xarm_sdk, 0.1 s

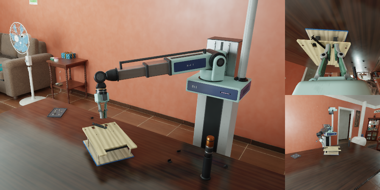R 654 -412 125, 21 28 -94, -90 44 -7, 10. Base. Camera 1734 569 792, -78 -52 -35, -56 83 3
arm.set_servo_cartesian([654.4, -411.7, 125.4, -175.5, 19.8, -114.4])
arm.set_gripper_position(89)
base.move(0.0, 0.0, 0.0)

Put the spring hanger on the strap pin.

arm.set_servo_cartesian([684.9, -404.0, 129.5, -176.2, 7.2, -98.5])
arm.set_gripper_position(94)
